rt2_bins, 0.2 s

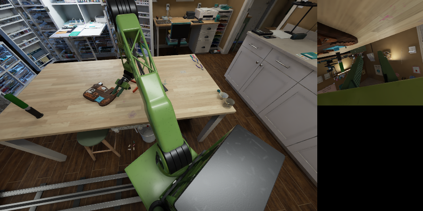R 706 18 72, -29 88 -38, -95 -31 0, 40. Base. Camera -2 146 710, 48 -41 -78, -65 -76 0

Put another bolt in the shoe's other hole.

0 128 128 128 128 128 128 157 126 125 124
